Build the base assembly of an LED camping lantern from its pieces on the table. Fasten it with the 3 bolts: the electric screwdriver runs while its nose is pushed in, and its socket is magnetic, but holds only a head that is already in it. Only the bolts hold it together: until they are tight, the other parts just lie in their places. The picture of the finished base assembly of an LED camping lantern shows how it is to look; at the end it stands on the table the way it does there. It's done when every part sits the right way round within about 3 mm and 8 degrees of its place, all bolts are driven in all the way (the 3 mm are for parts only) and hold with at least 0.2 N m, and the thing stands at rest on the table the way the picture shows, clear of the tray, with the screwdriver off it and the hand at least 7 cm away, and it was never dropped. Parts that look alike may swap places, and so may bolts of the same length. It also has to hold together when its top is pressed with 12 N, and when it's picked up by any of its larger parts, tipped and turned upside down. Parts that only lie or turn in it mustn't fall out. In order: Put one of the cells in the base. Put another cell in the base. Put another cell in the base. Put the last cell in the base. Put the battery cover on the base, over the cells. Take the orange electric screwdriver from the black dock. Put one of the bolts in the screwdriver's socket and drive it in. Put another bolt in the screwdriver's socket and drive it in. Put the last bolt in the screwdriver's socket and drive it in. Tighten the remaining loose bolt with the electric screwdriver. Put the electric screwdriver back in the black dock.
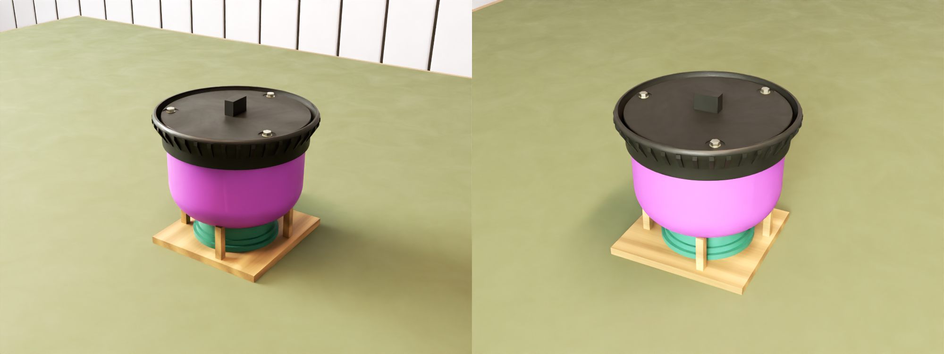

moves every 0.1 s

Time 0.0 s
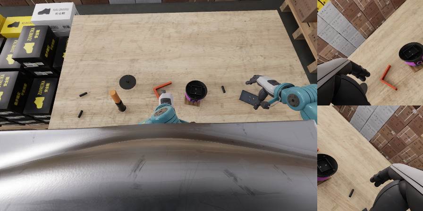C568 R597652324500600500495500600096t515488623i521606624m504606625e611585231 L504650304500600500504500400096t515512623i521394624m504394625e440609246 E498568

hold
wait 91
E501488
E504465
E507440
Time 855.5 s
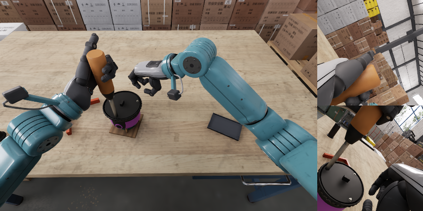C550 R488590341478597513417474549004t517533607i518561608m506544574e572582289 L482550323593468516514492401000t566404578i520472580m504474567e398600245 E500550

hold
L499510503
L499511503
hold
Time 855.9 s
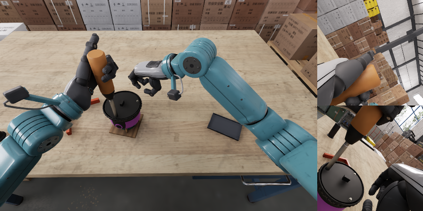C550 R488590341478597513417474549004t517533607i518561608m506544574e572582289 L482550323593468516514492401000t566404578i520472580m505474567e398600245 E500550

L499512504
L499512505
L499513505
hold
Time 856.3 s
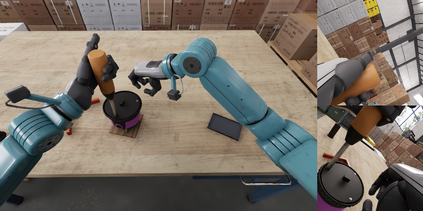C550 R488590341478597513417474549004t517533607i518561608m506544574e572582289 L482551323594469516515492401000t566404578i521472580m505474567e398600246 E500550

L498513504
L498513504
hold
hold
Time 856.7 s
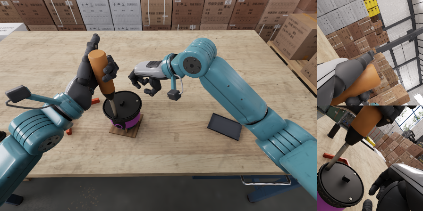C550 R488590341478597513417474549004t517533607i518561608m506544574e572582289 L482551324594469516515492401000t566404578i521472580m505474567e398600246 E500550

hold
hold
hold
hold
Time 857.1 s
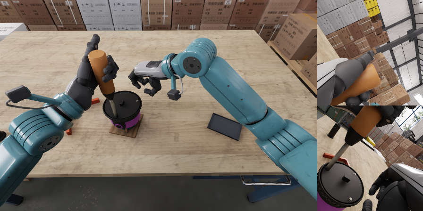C550 R488590341478597513417474549004t517533607i518561608m506544574e572582289 L482551324594469516515492401000t566404578i521472580m505474567e398600245 E500550

hold
hold
hold
hold
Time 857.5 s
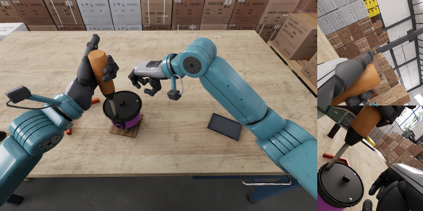C550 R488590341478597513417474549004t517533607i518561608m506544574e572582289 L482551324594469517515492401000t567404578i521471581m505473568e398600245 E500550

hold
hold
hold
hold
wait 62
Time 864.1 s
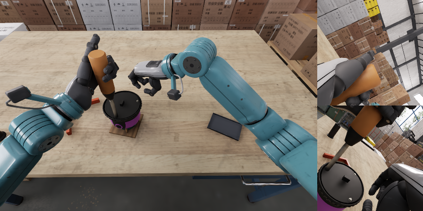C550 R488589341478597513417474549004t517533607i518561608m506544574e572582289 L482551324594469516515492401000t567404578i521471581m505474568e397600245 E500550

hold
hold
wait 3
L498506502
L498499501
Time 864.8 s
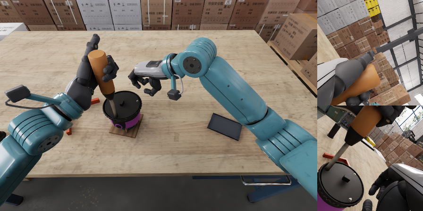C550 R488590341478597513417474549004t517533607i518561608m506544574e572582289 L482551324594469517515491401000t566404578i521471581m504473568e397600245 E500550

L495496505497500496500e499499502
L493497510494500494500
L490500516490500493500
L488501521487500493500
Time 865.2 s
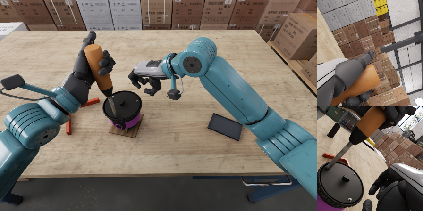C550 R488589341478597513417474549004t517533607i518561608m506544574e572582288 L479549327591464519514482403000t566404578i520472580m504474567e397599247 E500550

L487502523486500492500
L487503523486500492500
L488504520487500493500
L490504517489500494500e497495506
